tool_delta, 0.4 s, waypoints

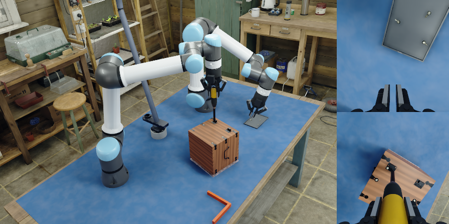R 153 792 1375, 0 100 0, 92 0 -39, 29. L 403 1069 1570, -33 94 1, 86 30 -41, 8. Camera 1183, -5 54 84, 100 10 0

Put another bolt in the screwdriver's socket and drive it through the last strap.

R500500499500500500490 L571528523477518556501
